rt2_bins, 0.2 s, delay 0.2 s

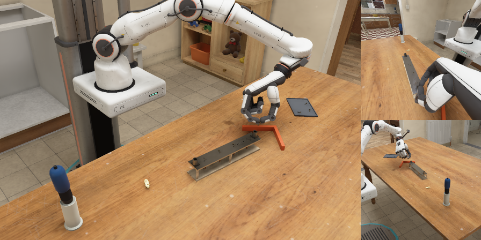R 655 205 94, 38 -36 -85, -73 -68 -4, 0, tips 25 56 154, 27 77 156, 9 62 97, -14 58 86, -30 57 78. Base. Camera 1141 -640 717, -61 58 -55, 68 73 1

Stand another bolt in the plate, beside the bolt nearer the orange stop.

0 128 128 128 128 128 128 255 128 128 128 128 128 128 128 128 128 128 128 128 128 128 128 133 86 127
